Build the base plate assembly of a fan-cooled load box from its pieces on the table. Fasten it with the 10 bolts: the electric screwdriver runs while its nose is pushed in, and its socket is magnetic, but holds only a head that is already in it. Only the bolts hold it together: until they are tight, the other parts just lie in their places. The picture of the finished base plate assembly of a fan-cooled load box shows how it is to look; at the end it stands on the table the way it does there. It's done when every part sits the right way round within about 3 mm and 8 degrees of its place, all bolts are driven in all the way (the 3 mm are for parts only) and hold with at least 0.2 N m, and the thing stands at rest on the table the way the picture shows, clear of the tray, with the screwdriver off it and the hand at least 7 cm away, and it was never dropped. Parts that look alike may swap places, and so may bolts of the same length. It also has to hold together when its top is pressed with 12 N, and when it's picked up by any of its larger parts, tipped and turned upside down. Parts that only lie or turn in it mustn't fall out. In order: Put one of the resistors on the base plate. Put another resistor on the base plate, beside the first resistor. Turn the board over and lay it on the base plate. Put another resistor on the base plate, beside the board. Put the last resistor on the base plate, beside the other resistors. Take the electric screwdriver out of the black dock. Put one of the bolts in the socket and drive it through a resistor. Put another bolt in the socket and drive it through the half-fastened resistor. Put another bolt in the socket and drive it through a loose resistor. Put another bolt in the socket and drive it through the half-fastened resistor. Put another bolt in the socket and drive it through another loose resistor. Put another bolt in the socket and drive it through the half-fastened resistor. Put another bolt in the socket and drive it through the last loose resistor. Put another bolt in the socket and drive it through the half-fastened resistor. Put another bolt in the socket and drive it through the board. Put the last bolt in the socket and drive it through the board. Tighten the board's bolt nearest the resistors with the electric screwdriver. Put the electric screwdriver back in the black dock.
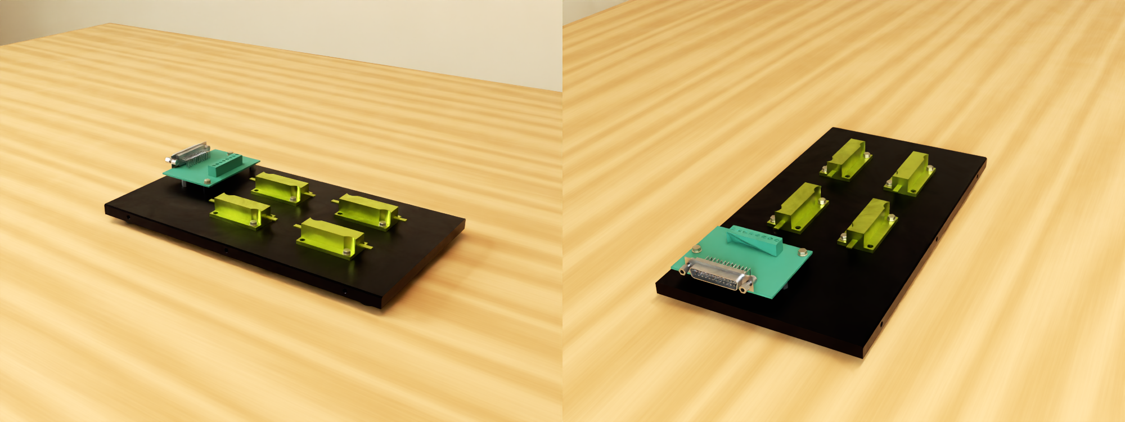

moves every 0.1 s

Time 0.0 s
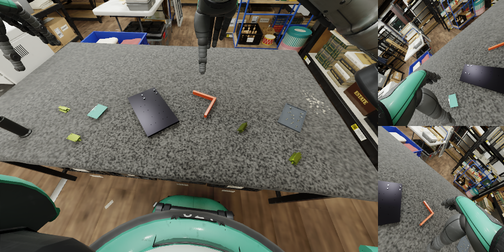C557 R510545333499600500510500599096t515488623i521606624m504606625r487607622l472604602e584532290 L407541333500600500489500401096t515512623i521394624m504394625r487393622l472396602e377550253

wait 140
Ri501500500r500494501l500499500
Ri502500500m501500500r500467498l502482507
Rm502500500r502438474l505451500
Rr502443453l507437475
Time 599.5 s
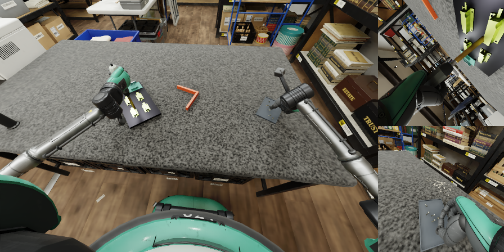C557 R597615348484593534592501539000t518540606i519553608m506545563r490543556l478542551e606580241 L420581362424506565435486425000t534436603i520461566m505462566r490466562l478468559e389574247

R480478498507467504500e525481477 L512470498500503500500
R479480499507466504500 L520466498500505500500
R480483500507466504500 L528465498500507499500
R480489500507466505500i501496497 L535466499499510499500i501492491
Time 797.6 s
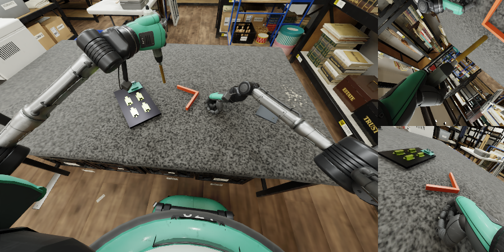C557 R525629352476595480439501579000t518539605i519555606m507544569r490540561l479539556e589573269 L471544368483505598402490483000t534436603i520460566m506462566r490466562l478467559e394565269

Rt500502500i500499500m500500497r500500497
R500501500i500498500m500500497l500501498
Rm500500497r500501498 Lm500493493
Rt500502500m500501498
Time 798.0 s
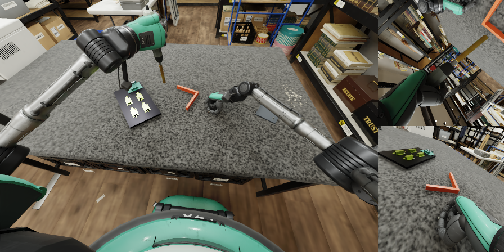C557 R525629352476595480439501579000t518540605i519554606m507544566r490540559l479540553e589573269 L471544368483504598402490483000t534436603i520460566m506462566r490466562l478467559e394565269

Ri500498500m500501498r500501499l500501499
Rr500501499
Rl500501499e488517492
Rt500502499r500501499
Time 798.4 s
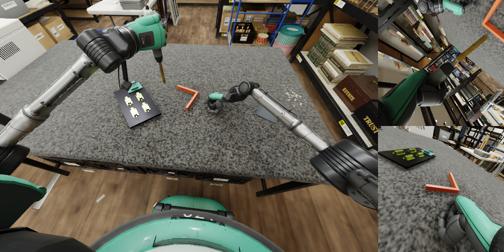C557 R525629352475595481439500579000t518540605i519554607m507545564r490541558l478541552e588575268 L471544368483505598402490483000t534436603i520460566m506462566r490466562l478467559e394565269

R500501499t500503499i500497499
hold
R500500500500500500500
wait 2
R500499499
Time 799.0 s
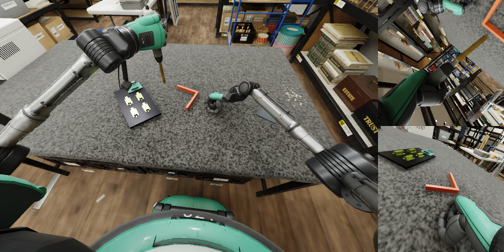C557 R525629353475595481439500579000t518541606i519554607m507545564r490542557l478541552e586577267 L471544368483504598402490483000t534436603i520460566m506462566r490466562l478467559e394565269

R500496499
R500493499
R500490500i501497498
R500489500
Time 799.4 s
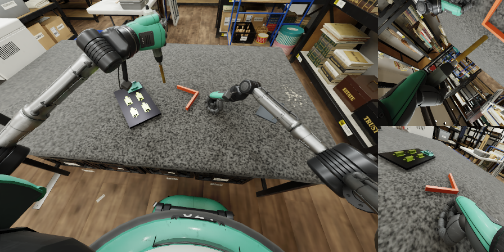C557 R525627352476595480439501579000t518541606i519554608m507545564r490542557l478541552e587577267 L471544368483505598402490483000t534436603i520460566m506462566r490466562l478467559e394565269

R500491500
hold
hold
hold
Li500492492m500492494
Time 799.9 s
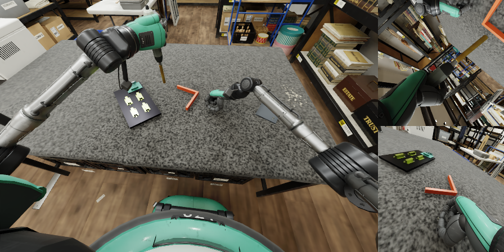C557 R525625352476595481439501579000t518541606i519554607m507545564r490542557l478541552e588576267 L471544368483505598402490483000t534436603i520460566m506462566r490466562l478467559e394565269

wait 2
Ll501493489
Li501492492
hold
Lm499493493
hold
R500498499t501504499i500496498r500501499 L503498499499501500500
R501494499500501502500t501504498 L509497499499502500500
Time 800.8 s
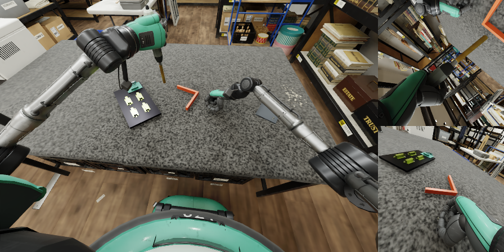C557 R525625352475595481439501579000t518541606i519554607m507545564r490542557l478541552e588576267 L471544368483505598402490484000t534436603i520460566m505462566r490466562l478467559e394565269

R503488499499503505500m500500499l500501499 L516496499499503500500m500493493
R505482499498505510500 L522495498500504500500
R508476497497507516500 L527494498500504500500
R512471495496510523500r499500499 L531493496499505500500l500493489
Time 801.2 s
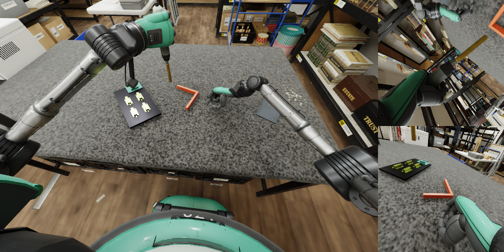C557 R526618352462591480445495583000t518541606i519554608m507545563r490543557l478542551e591577264 L479542368488504599401490488000t534436603i520460566m505462566r490466562l478467559e398566273

R515472494495512527500 L534492495499506500500
R515476495494513530500 L536492495499506500500
R514481495494513531500 L537492496500506499500
R514487495494514531500 L537493495500507499500
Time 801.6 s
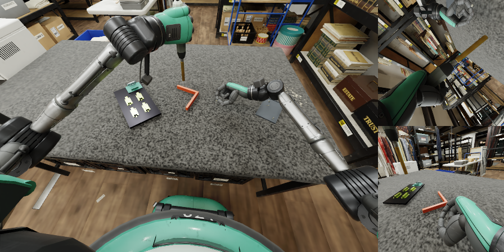C557 R531607350428567484464483592000t518541606i519554608m507545563r489543556l478542551e594582254 L494540366495505600401490496000t534436603i520460566m505462566r490466562l478467559e406567281

R514490494494514531500 L537493494500507500500i502492492
R512490494494514532500 L538494495499507500500
R511487494494514532500 L539494496499507500500
R511485494494514532500r500501500 L539495497499507500500i501492492m500493493
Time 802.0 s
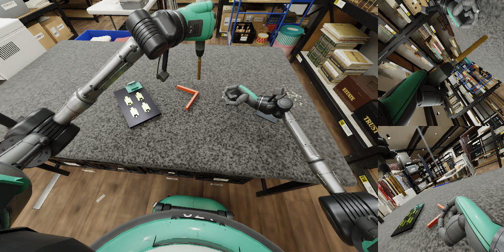C557 R535601348405530497491481598000t518541606i519553608m507545563r489543556l478542551e591591243 L510538365505505600401490505000t534436603i521460566m505462566r490466562l478467559e416567287

R510483494494514531500 L539496496500507500500
R508483495494514531500 L537498495500506500500
R502484496494511528500e478514479 L533500495499506500500
R494487497495507523500 L527505497499505500500
